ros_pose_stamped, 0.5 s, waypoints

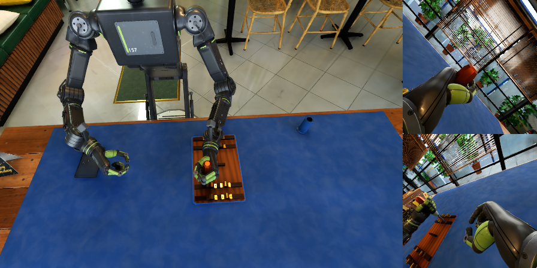R 537 -50 125, -9 90 -42, 100 9 -1, 2, tips 18 35 106, 19 59 108, 6 44 74, -10 40 66, -21 39 60. L 638 189 181, 64 -77 5, -76 -64 -12, 0, tips 35 -64 102, 20 -38 68, 5 -36 68, -9 -32 64, -22 -30 62. Base. Camera 860 225 824, -53 0 -85, 4 100 -2
right_pose: {position: {x: 0.5374, y: -0.0505, z: 0.1251}, orientation: {x: -0.571, y: -0.621, z: -0.359, w: 0.399}}
right_gripper: {position: 0.0015}
right_thumb: {thumb_x: 0.0176, thumb_y: 0.0349, thumb_z: 0.1064}
right_index: {index_x: 0.0185, index_y: 0.0590, index_z: 0.1079}
right_middle: {middle_x: 0.0065, middle_y: 0.0438, middle_z: 0.0741}
right_ring: {ring_x: -0.0099, ring_y: 0.0404, ring_z: 0.0657}
right_little: {little_x: -0.0211, little_y: 0.0394, little_z: 0.0596}
left_pose: {position: {x: 0.6375, y: 0.1891, z: 0.1808}, orientation: {x: 0.607, y: -0.330, z: 0.672, w: 0.268}}
left_gripper: {position: 0.0000}
left_thumb: {thumb_x: 0.0351, thumb_y: -0.0640, thumb_z: 0.1023}
left_index: {index_x: 0.0200, index_y: -0.0375, index_z: 0.0680}
left_middle: {middle_x: 0.0054, middle_y: -0.0361, middle_z: 0.0680}
left_ring: {ring_x: -0.0092, ring_y: -0.0319, ring_z: 0.0639}
left_little: {little_x: -0.0215, little_y: -0.0303, little_z: 0.0619}
base: {forward: 0.0000, left: 0.0000, turn_left: 0.000}

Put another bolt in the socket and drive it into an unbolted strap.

right_pose: {position: {x: 0.5374, y: -0.0506, z: 0.1252}, orientation: {x: -0.571, y: -0.621, z: -0.359, w: 0.399}}
right_gripper: {position: 0.0009}
right_thumb: {thumb_x: 0.0174, thumb_y: 0.0353, thumb_z: 0.1060}
right_index: {index_x: 0.0186, index_y: 0.0587, index_z: 0.1079}
right_middle: {middle_x: 0.0064, middle_y: 0.0438, middle_z: 0.0742}
right_ring: {ring_x: -0.0099, ring_y: 0.0404, ring_z: 0.0655}
right_little: {little_x: -0.0207, little_y: 0.0397, little_z: 0.0588}
left_pose: {position: {x: 0.6393, y: 0.1880, z: 0.1803}, orientation: {x: 0.607, y: -0.331, z: 0.670, w: 0.269}}
left_thumb: {thumb_x: 0.0346, thumb_y: -0.0657, thumb_z: 0.1015}
left_index: {index_x: 0.0200, index_y: -0.0466, index_z: 0.0571}
left_middle: {middle_x: 0.0052, middle_y: -0.0458, middle_z: 0.0582}
left_ring: {ring_x: -0.0111, ring_y: -0.0430, ring_z: 0.0529}
left_little: {little_x: -0.0221, little_y: -0.0404, little_z: 0.0466}
base: {forward: 0.0000, left: 0.0001, turn_left: 0.000}
